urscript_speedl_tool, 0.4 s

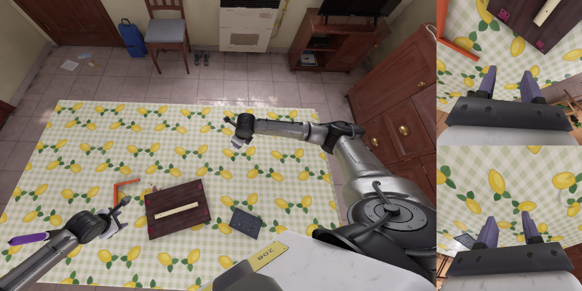R 106 715 297, 0 100 0, 59 0 80, 45. L -410 712 -57, 0 100 1, 63 1 -77, 46. Base. Camera 873, 0 93 36, 100 0 0

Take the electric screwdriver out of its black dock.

speedl(in_tool([0.000, 0.000, 0.000, 0.00, 0.00, 0.00]), a=5) # right
rq_move(132) # right
speedl(in_tool([-0.177, -0.101, -0.095, -0.01, 0.00, -0.44]), a=5) # left
rq_move(125) # left
set_base([0.000, 0.000, 0.000])
